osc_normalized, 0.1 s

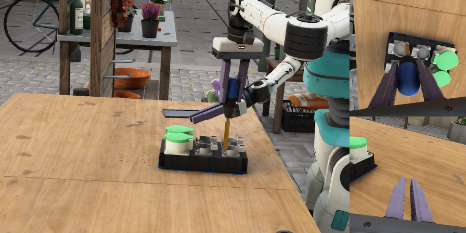R 472 -69 828, 82 48 -31, 50 -86 0, 11. L 357 213 980, 6 -12 -99, 91 43 1, 36. Base. Camera 337 1789 1363, 10 -96 -27, -99 -12 6

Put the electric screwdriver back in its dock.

[0.000, 0.000, 0.000, 0.000, 0.000, 0.000, 0.82, 0.000, 0.000, 0.025, 0.000, 0.000, 0.000, 0.59, 0.000, 0.000, 0.000]
